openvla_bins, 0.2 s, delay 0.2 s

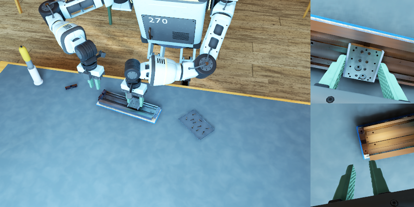R -287 -85 1258, 1 65 76, 93 27 -24, 25. L -97 -7 1282, 0 66 75, -93 -28 25, 56. Base. Camera 1013, -1 -65 -76

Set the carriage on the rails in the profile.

128 128 128 128 128 128 58 129 129 128 128 128 128 107 128 128 128
